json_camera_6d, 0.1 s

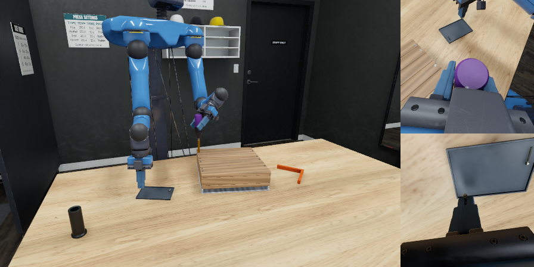R -248 216 993, 1 99 13, 100 -1 0, 2. L -19 -37 1187, -58 76 -30, -66 -21 72, 41. Base. Camera 1317, -1 -95 -30
{"right": {"position": [-0.248, 0.216, 0.993], "rotation": [0.002, -0.127, 0.992, 1.000, -0.006, -0.002], "gripper": 0.002}, "left": {"position": [-0.019, -0.037, 1.187], "rotation": [-0.481, -0.618, -0.622, -0.658, -0.214, 0.722], "gripper": 0.041}, "base": [0.000, 0.000, 0.000]}

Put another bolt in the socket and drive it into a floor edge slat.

{"right": {"position": [-0.247, 0.216, 0.993], "rotation": [0.001, -0.128, 0.992, 1.000, -0.006, -0.002], "gripper": 0.004}, "left": {"position": [-0.020, -0.034, 1.189], "rotation": [-0.481, -0.612, -0.627, -0.658, -0.220, 0.720], "gripper": 0.031}, "base": [0.000, 0.000, 0.000]}
